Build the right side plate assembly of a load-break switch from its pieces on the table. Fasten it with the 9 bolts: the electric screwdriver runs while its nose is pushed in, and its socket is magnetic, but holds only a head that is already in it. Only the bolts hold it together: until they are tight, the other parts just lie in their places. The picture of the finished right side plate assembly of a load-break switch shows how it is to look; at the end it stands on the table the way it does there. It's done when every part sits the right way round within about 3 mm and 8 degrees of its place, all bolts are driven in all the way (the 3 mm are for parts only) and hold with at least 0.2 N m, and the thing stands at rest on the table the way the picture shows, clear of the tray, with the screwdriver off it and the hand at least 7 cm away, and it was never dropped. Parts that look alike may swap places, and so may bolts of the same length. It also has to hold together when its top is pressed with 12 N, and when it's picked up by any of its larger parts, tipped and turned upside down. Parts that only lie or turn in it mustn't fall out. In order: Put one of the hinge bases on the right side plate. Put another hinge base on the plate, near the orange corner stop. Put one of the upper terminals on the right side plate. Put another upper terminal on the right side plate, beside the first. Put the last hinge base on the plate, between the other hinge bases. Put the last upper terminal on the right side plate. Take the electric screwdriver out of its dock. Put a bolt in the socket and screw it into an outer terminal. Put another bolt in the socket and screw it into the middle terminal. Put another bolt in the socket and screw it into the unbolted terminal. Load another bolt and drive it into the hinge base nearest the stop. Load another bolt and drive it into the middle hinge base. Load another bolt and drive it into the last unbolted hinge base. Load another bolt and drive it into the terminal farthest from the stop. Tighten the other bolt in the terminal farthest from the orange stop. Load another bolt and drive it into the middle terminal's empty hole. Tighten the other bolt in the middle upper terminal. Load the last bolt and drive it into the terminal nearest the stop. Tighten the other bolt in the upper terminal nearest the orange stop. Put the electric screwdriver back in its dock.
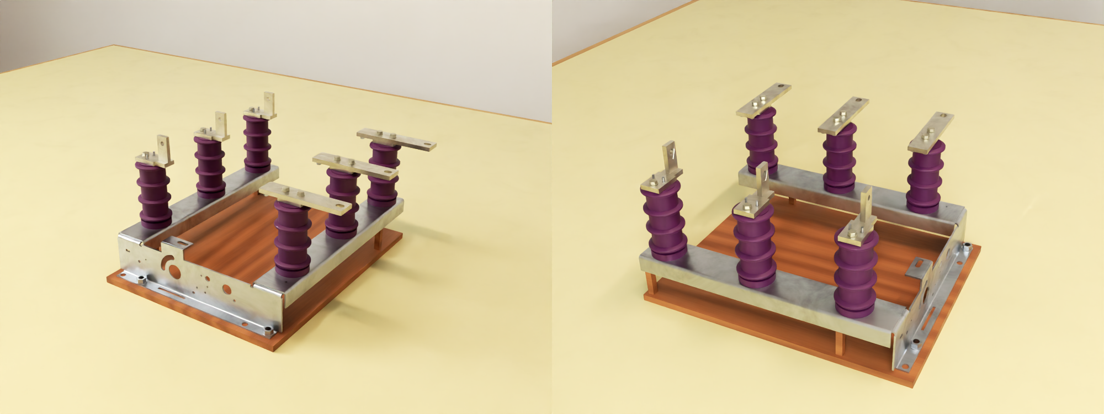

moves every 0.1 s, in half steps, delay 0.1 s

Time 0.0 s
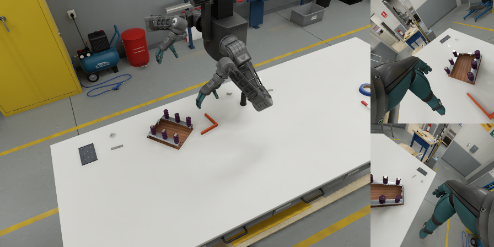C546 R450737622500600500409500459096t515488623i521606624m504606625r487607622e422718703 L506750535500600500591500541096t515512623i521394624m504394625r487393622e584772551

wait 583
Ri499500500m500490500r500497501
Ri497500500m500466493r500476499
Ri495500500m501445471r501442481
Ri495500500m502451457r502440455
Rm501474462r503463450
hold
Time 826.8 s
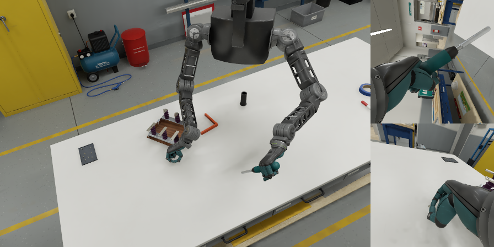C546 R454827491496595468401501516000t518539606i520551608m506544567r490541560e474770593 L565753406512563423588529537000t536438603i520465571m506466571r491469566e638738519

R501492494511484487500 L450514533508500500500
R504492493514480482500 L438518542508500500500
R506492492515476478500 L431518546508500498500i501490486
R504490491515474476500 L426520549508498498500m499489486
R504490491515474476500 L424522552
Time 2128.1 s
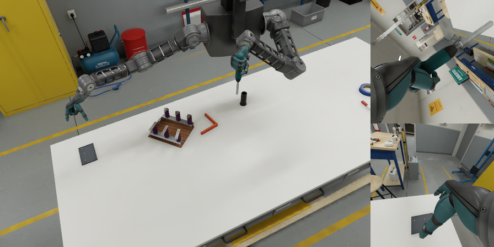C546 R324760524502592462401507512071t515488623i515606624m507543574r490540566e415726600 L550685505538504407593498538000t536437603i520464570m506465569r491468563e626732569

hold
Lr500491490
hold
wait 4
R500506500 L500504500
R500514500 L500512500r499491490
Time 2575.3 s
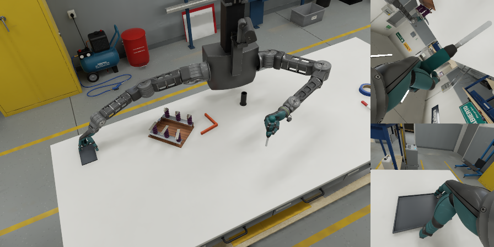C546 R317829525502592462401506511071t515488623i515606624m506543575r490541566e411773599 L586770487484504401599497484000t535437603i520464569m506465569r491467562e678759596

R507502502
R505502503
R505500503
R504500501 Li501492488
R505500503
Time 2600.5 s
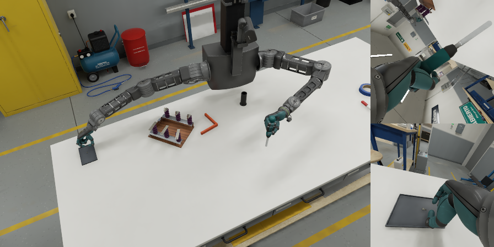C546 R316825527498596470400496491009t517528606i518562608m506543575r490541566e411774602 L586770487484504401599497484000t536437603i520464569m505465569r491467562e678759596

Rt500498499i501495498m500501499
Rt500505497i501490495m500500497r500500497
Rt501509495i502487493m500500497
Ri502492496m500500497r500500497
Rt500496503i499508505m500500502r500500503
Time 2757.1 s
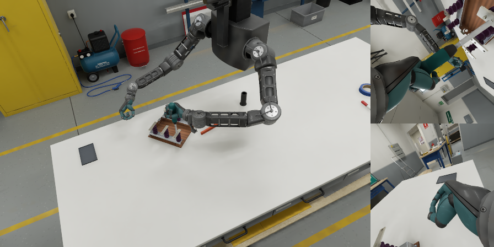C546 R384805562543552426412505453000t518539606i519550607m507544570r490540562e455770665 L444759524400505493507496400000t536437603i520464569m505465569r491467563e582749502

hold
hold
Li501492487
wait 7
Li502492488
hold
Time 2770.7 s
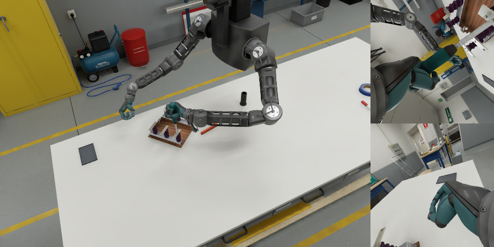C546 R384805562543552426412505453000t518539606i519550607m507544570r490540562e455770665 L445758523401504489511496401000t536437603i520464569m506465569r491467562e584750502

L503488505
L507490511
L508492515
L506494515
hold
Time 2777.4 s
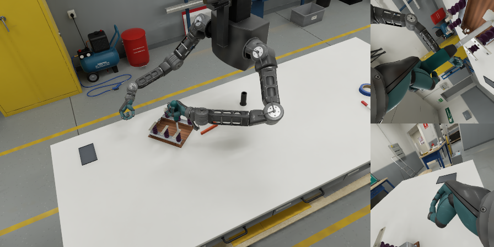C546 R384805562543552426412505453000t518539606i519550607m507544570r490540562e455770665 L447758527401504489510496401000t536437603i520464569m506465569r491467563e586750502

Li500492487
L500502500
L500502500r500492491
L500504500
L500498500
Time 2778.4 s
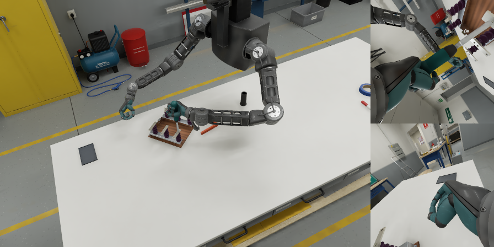C546 R384805562543552426412505453000t518539606i519550607m507544570r490540562e455770665 L447759527401504489511496401000t535437603i519464569m505465569r491467562e585751502

hold
hold
Lm500489491
Lr499492491
Li502492487
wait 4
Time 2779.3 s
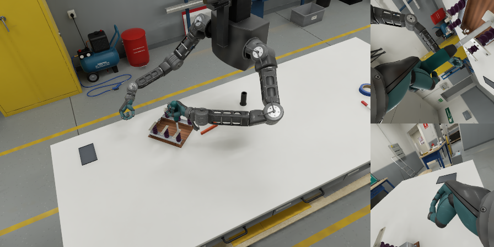C546 R384805562543552426412505453000t518539606i519550607m507544570r490540562e455770665 L446759527401504489511496401000t536437603i520464569m505465569r491468562e585751502

L500500498
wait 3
Li501492488
Lm500489491
hold
hold
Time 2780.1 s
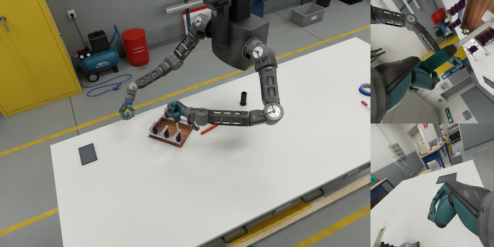C546 R384805562543552426412505453000t518539606i519550607m507544570r490540562e455770665 L446759527401504489511496401000t536437603i520464569m505465569r491468562e585751502

hold
hold
hold
hold
hold
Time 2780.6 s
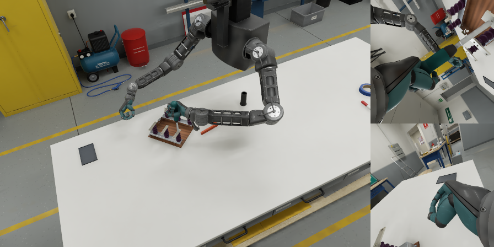C546 R384805562543552426412505453000t518539606i519550607m507544570r490540562e455770665 L446759527401504489511496401000t536437603i520464569m505465569r491468562e585751502

hold
hold
hold
hold
hold
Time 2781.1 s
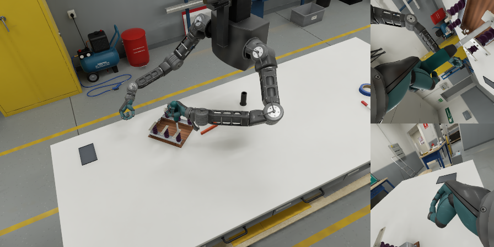C546 R384805562543552426412505453000t518539606i519550607m507544570r490540562e455770665 L446759527401504489511496401000t536437603i520464569m505465569r491468562e585751502

hold
hold
hold
hold
Lr500491492
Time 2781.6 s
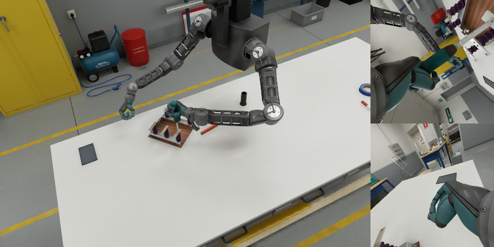C546 R384805562543552426412505453000t518539606i519550607m507544570r490540562e455770665 L446759527401504489511496401000t536437603i520464569m505465569r491468562e585751502

hold
hold
L500504500i500492487
L500510498
L498510499
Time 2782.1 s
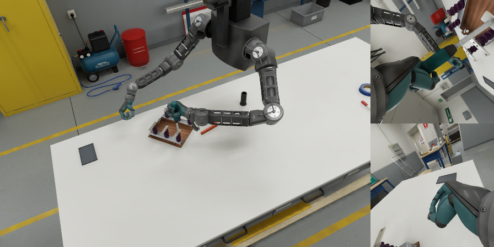C546 R384805562543552426412505453000t518539606i519550607m507544570r490540562e455770665 L446760527401504489511496401000t536437603i520464569m505465569r491467563e585751503

L500512498
Lr499492491
L502510500i501492487
hold
L501508504
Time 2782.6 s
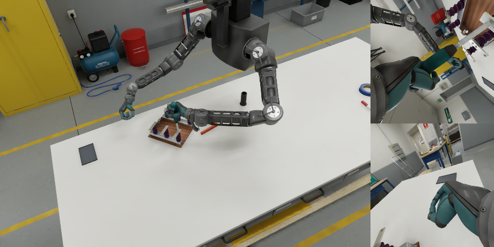C546 R384805562543552426412505453000t518539606i519550607m507544570r490540562e455770665 L446761526401505489511496401000t535437603i519464569m505465569r491468562e585751503

L499508504
L499510502
L498510500
L498508500
hold
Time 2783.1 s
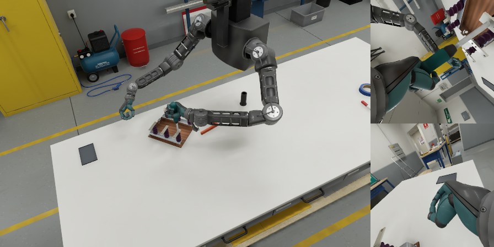C546 R384805562543552426412505453000t518539606i519550607m507544570r490540562e455770665 L446761527401505489511496401000t535437603i519464569m505465569r491468562e585751503

L500508498i502492488
hold
L502508500
hold
L502508501
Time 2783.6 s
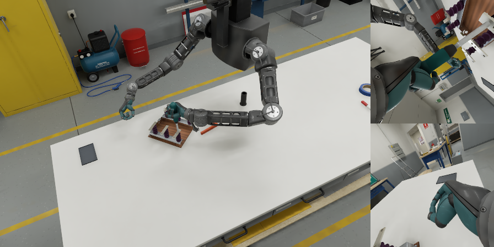C546 R384805562543552426412505453000t518539606i519550607m507544570r490540562e455770665 L446761526401506489511496401000t536437603i520464569m505465569r491468562e584751503

hold
L503508503
L501508504
hold
L499508502
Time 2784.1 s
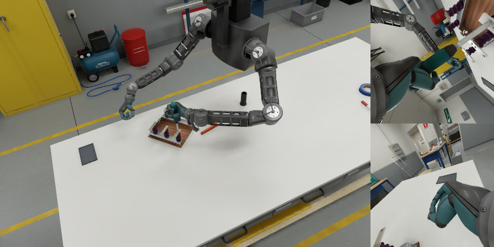C546 R384805562543552426412505453000t518539606i519550607m507544570r490540562e455770665 L446761527401505489511496401000t536437603i520464569m505465569r491468562e585751503

hold
L500510500i501492488
L500508498
hold
L502508500
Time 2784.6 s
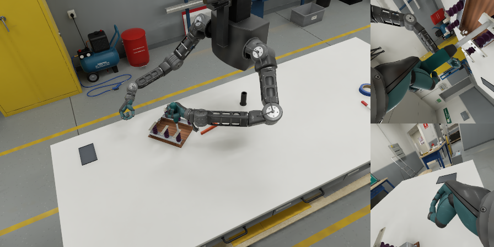C546 R384805562543552426412505453000t518539606i519550607m507544570r490540562e455770665 L445761526401506489511496401000t536437603i520464569m505465568r491468562e584751503

hold
hold
hold
L500508502r500491492
hold
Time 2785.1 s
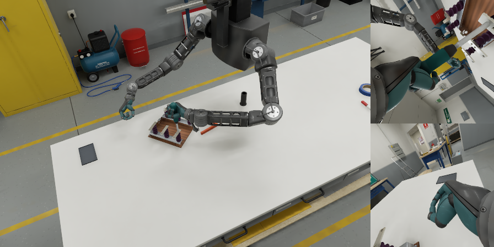C546 R384805562543552426412505453000t518539606i519550607m507544570r490540562e455770665 L446761526401506489511496401000t536437603i520464569m505465569r491468562e585751503

L500510502
Lr499491492
hold
hold
hold
L502508501
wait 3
L500510500
hold
hold
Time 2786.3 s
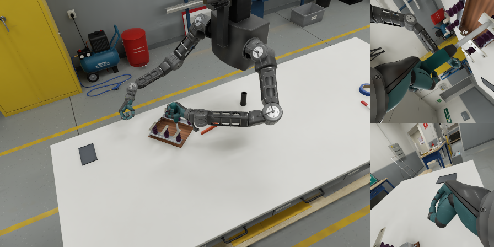C546 R384805562543552426412505453000t518539606i519550607m507544570r490540562e455770665 L445762526401506489511497401000t536437603i520464569m505465569r491467563e584751503

hold
L502508501
hold
hold
L500510502r500492491
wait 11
L502508501
L502504501r499492491
L504500501
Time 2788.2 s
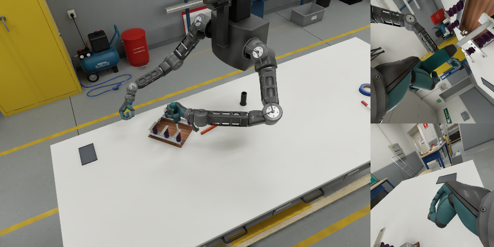C546 R384805562543552426412505453000t518539606i519550607m507544570r490540562e455770665 L446762526401506489511496401000t536437603i520464569m505465569r491467562e584751503

L504498501
L504496501
L504498501500498502500
L504498499500496500500
L501496498500494500500
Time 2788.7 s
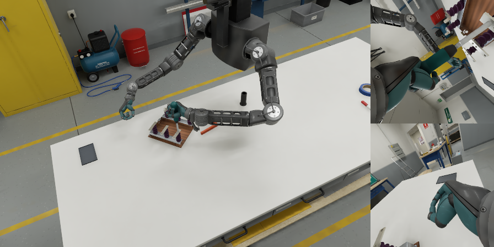C546 R384805562543552426412505453000t518539606i519550607m507544570r490540562e455770665 L446760527401505489511496401000t536437603i520464569m505465569r491468562e585751503

hold
L502494500500498498500
hold
L500494500
L500496498
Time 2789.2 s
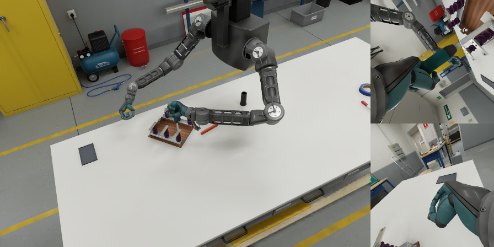C546 R384805562543552426412505453000t518539606i519550607m507544570r490540562e455770665 L447759526401504486514496401000t536437603i520464569m505465569r491468562e586750502

L500496498
hold
L500498500
hold
hold
hold
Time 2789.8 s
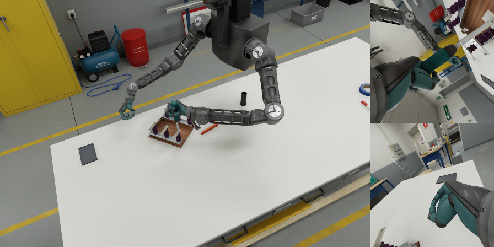C546 R384805562543552426412505453000t518539606i519550607m507544570r490540562e455770665 L447759526401504486514496401000t536437603i520464569m505465569r491467562e586750502

Lr500491492
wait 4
L500498500
L500496500
Li500492487
L500496498
L500496498r499492491
L500496500i501492487
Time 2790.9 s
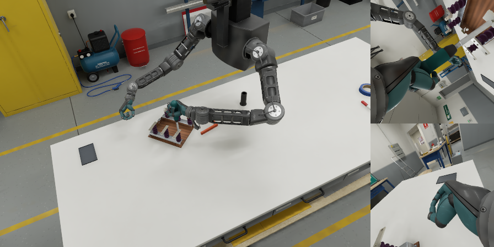C546 R384805562543552426412505453000t518539606i519550607m507544570r490540562e455770665 L447758526401504486514496401000t536437603i519464569m505465569r491467563e586749502

hold
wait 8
L500498498
L500492498
L500486500
L500480500
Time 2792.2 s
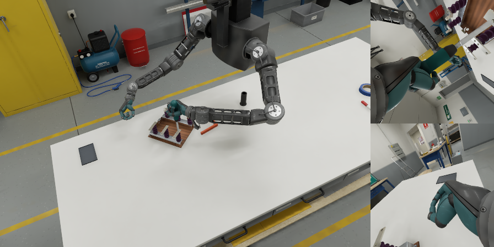C546 R384805562543552426412505453000t518539606i519550607m507544570r490540562e455770665 L447757526401504486514496401000t536437603i520464569m505465569r491467562e586749501

L500474500
L500468500i502492487
L500470500
L500478500
L500486500
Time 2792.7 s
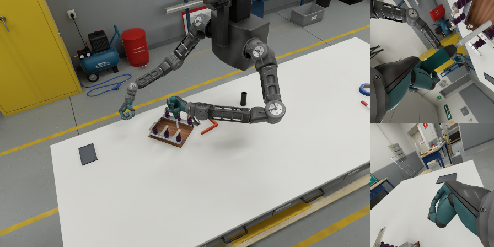C546 R384805562543552426412505453000t518539606i519550607m507544570r490540562e455770665 L447751526401504486514496401000t536437603i520464569m505465569r491468562e586744499

hold
hold
Li501492487
L500498500
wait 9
Lr499491492
hold
hold
hold
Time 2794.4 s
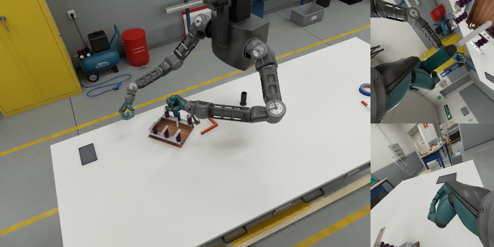C546 R384805562543552426412505453000t518539606i519550607m507544570r490540562e455770665 L447749526401504486514496401000t536437603i520464569m505465569r491467562e586743498

hold
hold
hold
hold
hold
hold
hold
hold
hold
hold
Lr500492491
hold
hold
Li500492487
hold
hold
Li501492487
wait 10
Lr499491491
hold
hold
hold
hold
Li502492487
hold
hold
hold
hold
Li501492487
hold
hold
hold
hold
L500500502
L499498511502504500500
L500498525502508501500
L499498546502512501500
L499496564502518501500
L497494581503524503500
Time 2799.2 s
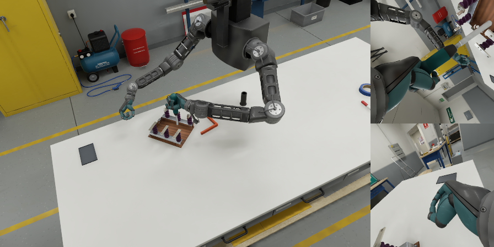C546 R384805562543552426412505453000t518539606i519550607m507544570r490540562e455770665 L447749532400503491509497400000t536437603i520464569m505465569r491467562e585745499

L496494592503526503500
L495494598502526500500r499491492
L495492598500524498500
L496494594498522499500
L497498589497520497500
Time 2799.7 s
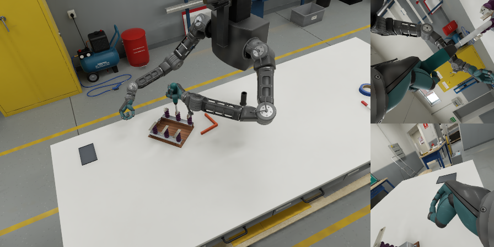C546 R384805562543552426412505453000t518539606i519550607m507544570r490540562e455770665 L446747558401501514486498401000t536437603i520464569m505465569r491467563e575749502

L498508577497516497500
L498518558497512497500
L498526535497508497500
L498528517
L499526506
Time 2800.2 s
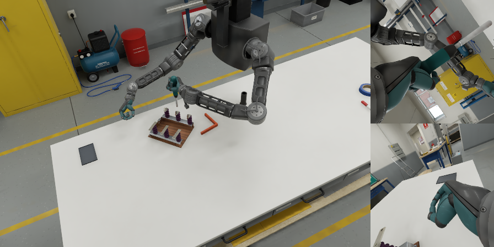C546 R384805562543552426412505453000t518539606i519550607m507544570r490540562e455770665 L445750577404503527473496404000t536437603i520464569m505465569r491467563e566750504

L500518502
hold
hold
hold
L500500500r500492491
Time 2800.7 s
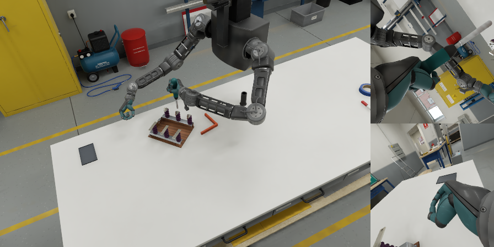C546 R384805562543552426412505453000t518539606i519550607m507544570r490540562e455770665 L445755577404503527473496404000t536437603i520464569m505465569r491467562e566752505

hold
hold
hold
hold
Li500492487
hold
hold
Li501492487
hold
Lr499491491
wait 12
Lm500489490
hold
Li502492487
hold
hold
Lm500489491
hold
hold
Lr499491492
Li501492487
hold
hold
hold
hold
hold
Lm499489491
hold
hold
hold
hold
hold
Lm500489491
hold
hold
hold
Lr500492491
hold
L500502498
L500506498
L500510498
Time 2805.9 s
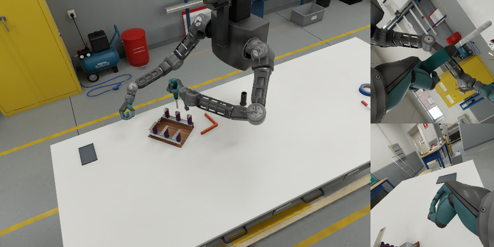C546 R384805562543552426412505453000t518539606i519550607m507544570r490540562e455770665 L445755577404503527473496404000t536437603i520464569m505465569r491468562e566753505

L500510498
L500510498
L500510498
L500510500i501492488
L500508500
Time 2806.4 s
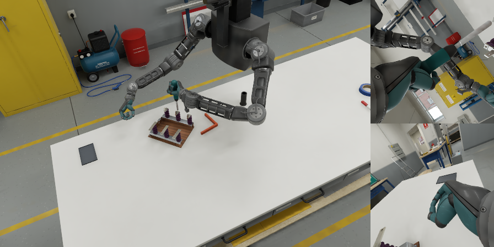C546 R384805562543552426412505453000t518539606i519550607m507544570r490540562e455770665 L445758577404503527473496404000t536437603i520464569m505465569r491468562e567754506

L500508498
L500506498
L500504500m500489491
L500504500
Lr499491491
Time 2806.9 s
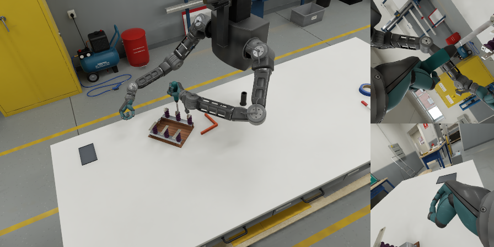C546 R384805562543552426412505453000t518539606i519550607m507544570r490540562e455770665 L445760577404503527473496404000t536437603i520464569m505465569r491468562e567755507

hold
L500502498
hold
L500498500
hold
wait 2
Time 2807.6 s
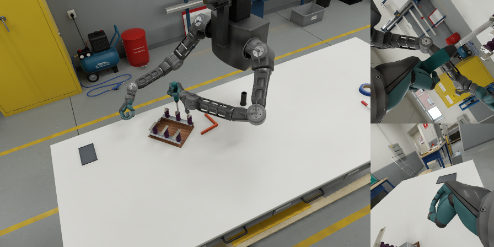C546 R384805562543552426412505453000t518539606i519550607m507544570r490540562e455770665 L445760577404503527473496404000t536437603i520464569m506465569r491467562e567755507

Li500492487
hold
hold
hold
hold
Li501492487
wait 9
Li502492487
hold
hold
hold
hold
hold
Lr499491492
hold
hold
Li501492487
hold
hold
hold
hold
hold
hold
hold
Lm500489490
hold
Lr500492491
hold
hold
hold
Lm500489491
hold
hold
hold
hold
hold
Lr499491492
Li500492487
Lm499489491
hold
hold
